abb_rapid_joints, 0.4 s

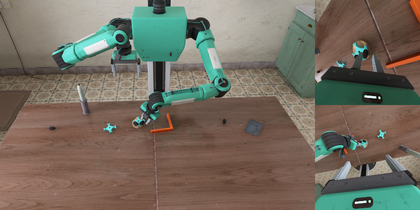R joints 85 39 -60 118 -80 115 -100, 474 -165 360, 0 0 -100, 0 -100 0, 110. L joints 61 15 -81 91 82 -77 36, 490 -84 51, -25 -33 -91, 53 74 -41, 31. Torso joints 626. Base. Camera 1443 -4 989, -76 -1 -65, 0 100 0
T_ROB_R: MoveAbsJ [85.4,39.2,-60.4,117.9,-80.3,115.2,-100.1], vmax, fine, tool0;
T_ROB_R: g_MoveTo 110.0;
T_ROB_L: MoveAbsJ [61.3,15.1,-80.6,91.4,81.7,-77.3,35.8], vmax, fine, tool0;
T_ROB_L: g_MoveTo 30.5;
Set_torso [626.4];
Set_base [0.0,0.0,0.0];

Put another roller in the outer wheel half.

T_ROB_L: MoveAbsJ [64.2,24.2,-80.4,101.1,81.7,-81.1,42.6], vmax, fine, tool0;
T_ROB_L: g_MoveTo 37.5;
